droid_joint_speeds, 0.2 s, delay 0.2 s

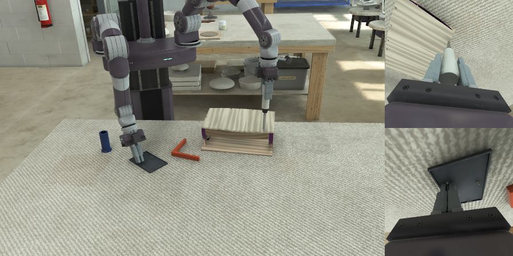R joints -6 76 21 98 -11 -38 -8, 407 -123 20, 36 16 -92, -41 91 0, 6. L joints 27 42 23 69 0 46 -122, 495 406 282, 0 -1 -100, 100 -8 0, 34. Torso joints 849. Base. Camera 1728 -164 841, -87 18 -46, 23 97 -4

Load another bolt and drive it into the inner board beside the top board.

[0.00, -0.01, 0.00, 0.00, 0.00, 0.02, 0.00, 0.97, 0.01, 0.02, 0.01, -0.01, 0.00, -0.02, -0.01, 0.74, 0.000, 0.000, 0.000, 0.00]
